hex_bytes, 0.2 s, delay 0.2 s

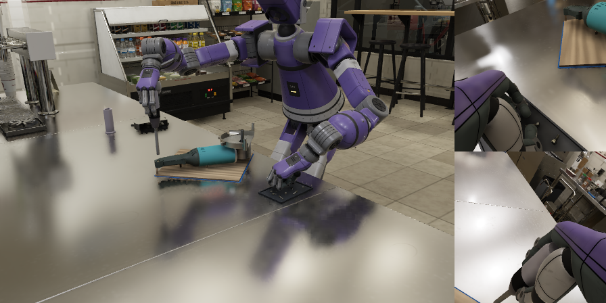R -247 343 1336, 4 100 -6, -18 -5 -98, 29, tips 15 23 125, 24 67 126, 7 69 125, -10 43 56. L 156 565 1203, -10 95 30, 95 1 30, 5, tips 18 -33 106, 18 -61 107, 6 -44 75, -10 -40 66. Base. Camera 572, -1 34 94, 100 2 0

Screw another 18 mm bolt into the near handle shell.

800800800800800800DA38008008008008008008008008008008008007FF7F980B800800800F2E800800800800800800800800800800800800800800800
